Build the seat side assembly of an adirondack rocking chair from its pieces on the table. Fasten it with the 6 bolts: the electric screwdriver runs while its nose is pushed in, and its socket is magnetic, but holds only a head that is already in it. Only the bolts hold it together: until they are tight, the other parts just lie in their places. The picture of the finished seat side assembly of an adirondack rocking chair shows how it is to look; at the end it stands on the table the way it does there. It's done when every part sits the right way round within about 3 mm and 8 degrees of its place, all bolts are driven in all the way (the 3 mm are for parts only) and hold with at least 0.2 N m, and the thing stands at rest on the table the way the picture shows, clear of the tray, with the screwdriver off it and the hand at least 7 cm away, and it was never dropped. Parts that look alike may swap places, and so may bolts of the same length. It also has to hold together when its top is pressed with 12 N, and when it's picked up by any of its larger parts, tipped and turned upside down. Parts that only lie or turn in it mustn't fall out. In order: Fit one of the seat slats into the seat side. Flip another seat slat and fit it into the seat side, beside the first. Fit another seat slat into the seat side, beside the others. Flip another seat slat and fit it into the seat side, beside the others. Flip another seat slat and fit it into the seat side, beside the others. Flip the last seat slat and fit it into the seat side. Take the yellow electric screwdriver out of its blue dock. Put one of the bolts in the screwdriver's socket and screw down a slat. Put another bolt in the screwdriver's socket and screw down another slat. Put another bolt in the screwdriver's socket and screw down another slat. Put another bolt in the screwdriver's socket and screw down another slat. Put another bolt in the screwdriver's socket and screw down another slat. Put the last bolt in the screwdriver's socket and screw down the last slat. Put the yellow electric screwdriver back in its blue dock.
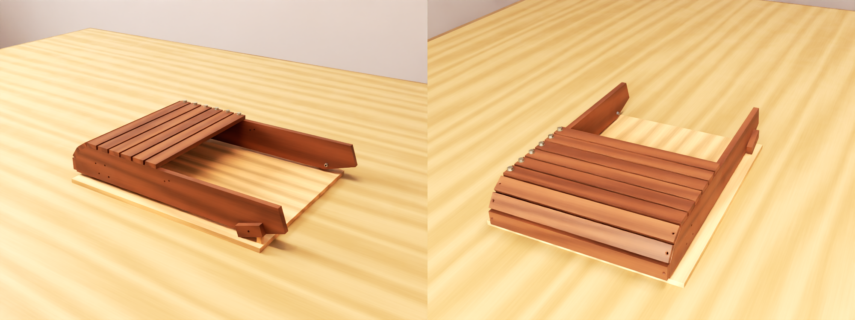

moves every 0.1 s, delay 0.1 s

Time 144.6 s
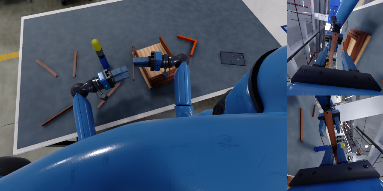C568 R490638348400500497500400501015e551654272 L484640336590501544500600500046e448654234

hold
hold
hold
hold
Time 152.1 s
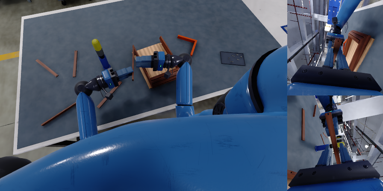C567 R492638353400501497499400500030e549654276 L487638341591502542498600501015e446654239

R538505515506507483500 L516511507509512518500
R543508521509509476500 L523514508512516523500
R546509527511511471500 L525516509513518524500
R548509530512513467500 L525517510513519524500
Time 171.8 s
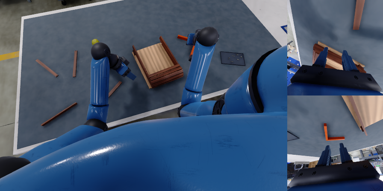C567 R567646392510577563401500514030e552651293 L484663349545589508442523578046e449647272

L463507480504491504500
L465507478504491505500
L467507476505492505500
L468507474504492505500
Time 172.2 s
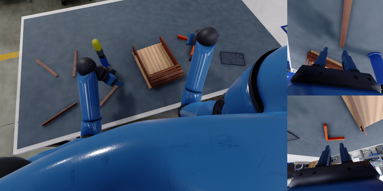C567 R567646392510577563401500514030e552651293 L465667339536591521429512570046e445652257

L470508474503492505500
L475510477503492504500
L481510482503494504500
L488508489502496503500
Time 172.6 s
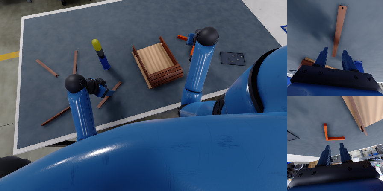C568 R566644388510577563401500515030e551648288 L450668324527591530421503561046e443651236

L494506494
hold
hold
hold
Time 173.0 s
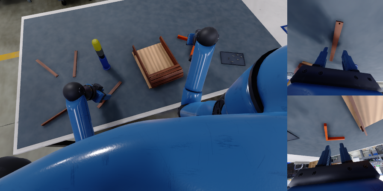C568 R566644388510577563401500515030e551648288 L447670320524591533419500559046e444651230

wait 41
L499500500500500500486
L500503499
L501506497
L502509497501500501500
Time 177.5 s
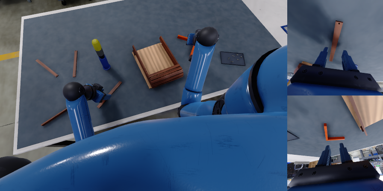C568 R566644388510577563401500515030e551648288 L447671320524591533419500559046e444651230

L502511497
L501510498
L500506499
hold
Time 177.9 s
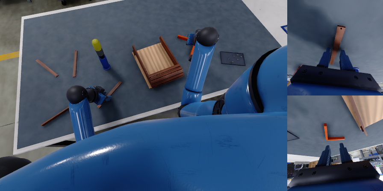C568 R566644388510577563401500515030e551648288 L447675319523591534419499559032e445651226

hold
L500500500500500500476
hold
hold
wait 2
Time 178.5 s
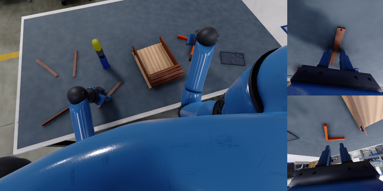C568 R566644388510577563401500515030e551648288 L447676319523591534419499559025e445651226

hold
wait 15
L501497500
L502494500
L506488503503501499500
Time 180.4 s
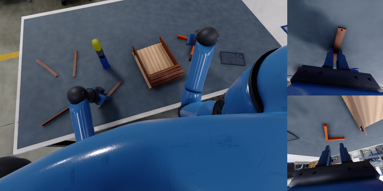C567 R567646392510577563401500514030e552651293 L449678323523591534418499558015e447654230

L512482508506502498500
L521478513507505496500
L529478518508507495500
L536479521506508494500
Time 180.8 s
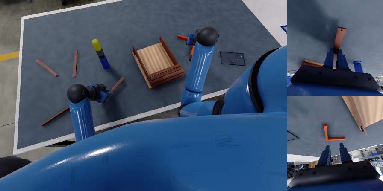C568 R566644387510577563401500515030e551648288 L453668322527588539421497562015e444651228

L541482523504509494500
L543485523502510494500
L544487523500510494500
L544489523498510495500
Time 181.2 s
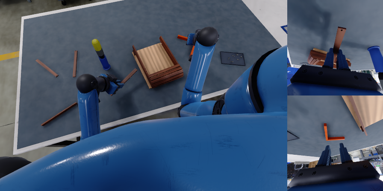C567 R567646392510577563401501515030e552651293 L472663336540582540430499571015e446654243

L544490522497510495500
L544492522495510496500
L543493521494510497500
L543494521493510497500
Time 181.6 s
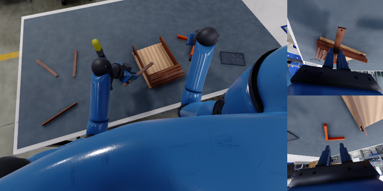C567 R567646392510577563401501515030e552651293 L492659347551581529441507581015e450651261

L542497520492509498500
L542499520490509500500
L541502519489509501500
L536505517487508502500
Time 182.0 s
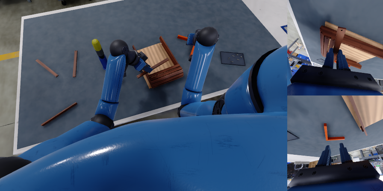C567 R567646392510577563401501515030e552651293 L511657356556582511454519587015e458642280

L530508515487507503500
L521508511489505504500
L512506505492502503500
L504503502496501502500
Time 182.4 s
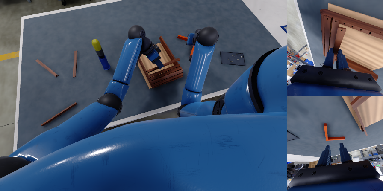C567 R567646392510577563401501515030e552651293 L524660362552585489463534586015e467629296

hold
hold
hold
hold
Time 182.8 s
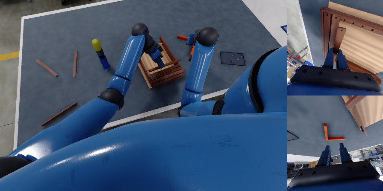C568 R566644388510577563401500515030e551648288 L524659359550585485464537586015e467624294

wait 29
L500500499
L499501498
L497503497500499500500
L495505497
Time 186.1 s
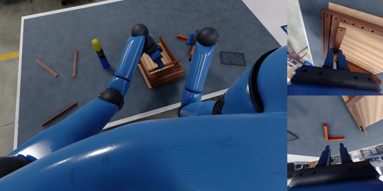C567 R567646392510577563401500514030e552651293 L525662363551585485463537585015e468627298

L495505497
L496505497
L498504499
L499502500
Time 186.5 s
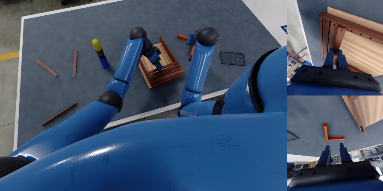C567 R567646392510577563401500514030e552651293 L523664361551585486462537585015e467629296

L500501500
hold
L500500500500500500515
L500499500500500500509
hold
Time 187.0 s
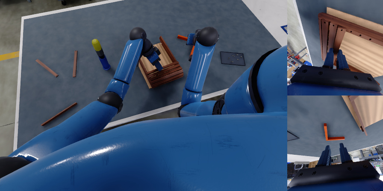C567 R567646392510577563401500514030e552651293 L523665361551585486462537585015e467629296

hold
hold
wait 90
L499499500
L498496501
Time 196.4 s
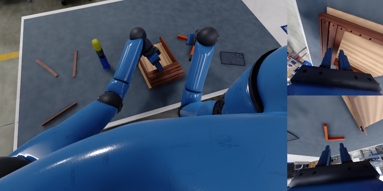C567 R567646392510577563401500514030e552651293 L523665361551585486462537585024e467629296

L493493500501499500500
L486490498502498499522
L477490494503496499500
L469491490504493499500
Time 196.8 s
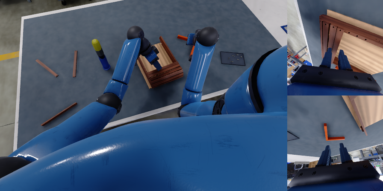C567 R567646392510577563401500514030e552651293 L520662361551585488461536585024e465631295

L462494488504489500500
L457497487503487500500
L455500488502485501500
L453502490501484502500
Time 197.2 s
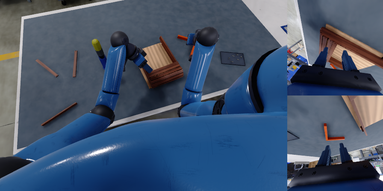C567 R567646392510577563401500514030e552651293 L503659356553585501448531580046e456640284

L452502492500483503500
L451503494499482503500
L451504495499482503500
L452505496499482503500
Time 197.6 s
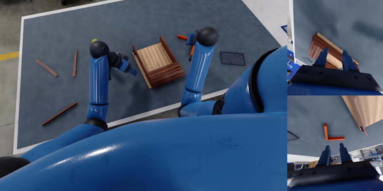C568 R566644387510577563401500515030e551648288 L481657348548587515428528564046e447644270

L453505496498482503500
L452504496497481503500
L451504497497480504500
L449504498497480504500
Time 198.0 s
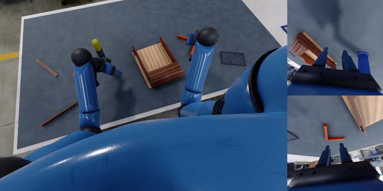C567 R567646392510577563401500514030e552651293 L461661350538589525412526540046e443649267

L448504499497480503500
L448504500496479503500
L449505501495479504500
L450505502495480504500
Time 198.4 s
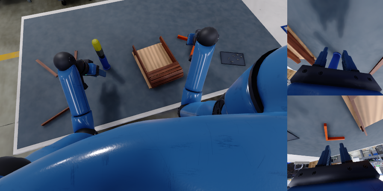C567 R567646392510577563401500514030e552651293 L438663349525592531403524509046e439650265

L452505502496480503500
L452506503496481503500
L452506504495481503500
L452505505495481502500
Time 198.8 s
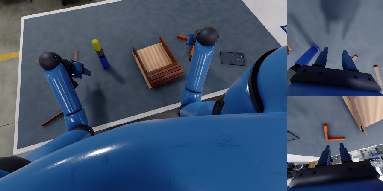C567 R567646392510577563401500514030e552651293 L416666350512595530404519478046e434648267

L452505506495482502500
L451505507494482502500
L450505507494482502500
L450506507494482501500
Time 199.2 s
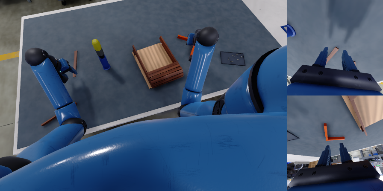C567 R567646392510577563401500514030e552651293 L394669352502597523415514450046e426644274

L451507509493483500500
L452507511492485500500
L456507512492487499500
L462506513492489499500
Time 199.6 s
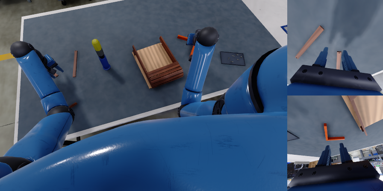C568 R566644388510577563401500515030e551648288 L373669352498599514428508431046e413632281

L471504511493492499500
L481502507495495499500
L491501504
hold
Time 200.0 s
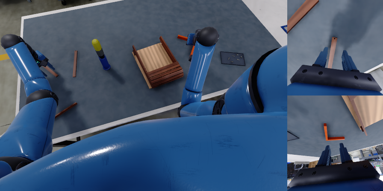C567 R567646392510577563401501514030e552651293 L358674360499600501441500420046e405620295

L500499500500500500500
hold
L500500501
hold
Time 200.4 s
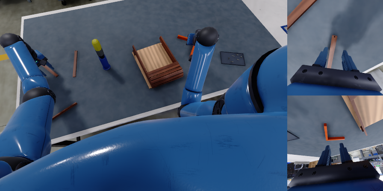C568 R566644388510577563401500515030e551648288 L356672358500600500440500420046e402617292

hold
hold
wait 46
L501501501500500500486
L502504502
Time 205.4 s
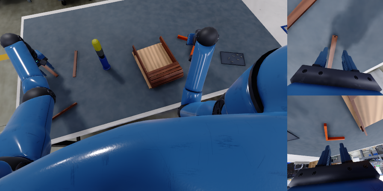C567 R567646392510577563401500514030e552651293 L357674361500600500441500419046e404619296

L503508504
L504511504
L503510503
L501507501
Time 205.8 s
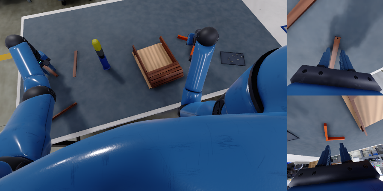C567 R567646392510577563401500514030e552651293 L359678363500600500441500419032e405618297

L500503500
L500501499
L500500499500500500476
hold
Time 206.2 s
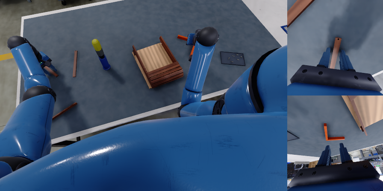C567 R567646392510577563401500514030e552651293 L359680363500600500441500419032e405618297

hold
hold
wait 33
R499500499500500501516
R495500498499498502500 L500497500
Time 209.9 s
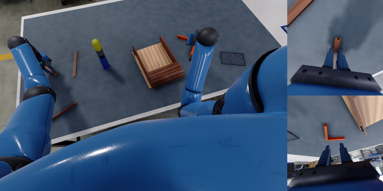C567 R567646392510577563401500514030e552651293 L359680363500600500441500419015e405618297

R489500497499496504500 L501494499501500500500
R480499495499493509500 L505489497505500502500
R470499493498490513500 L510484495509501504500
R466499491497489515500 L515481492512501505500
